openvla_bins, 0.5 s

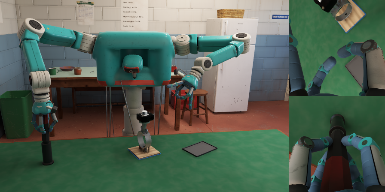R -417 140 1083, 0 97 26, -100 2 -8, 24, tips 0 -19 123, 19 0 123, 0 19 123, -18 0 124. L 165 13 1231, -58 80 -17, -49 -17 85, 9, tips 0 11 111, 90 0 114, 0 -11 111, -90 0 114. Base. Camera 587, 1 -96 -27

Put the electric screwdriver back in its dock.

128 128 128 128 128 128 115 128 114 128 143 128 128 128 143 128 113 128 128 128 128 128 128 128 128 18 128 128 128 128 128 128 128 128 128 128 128 128 128 128 128
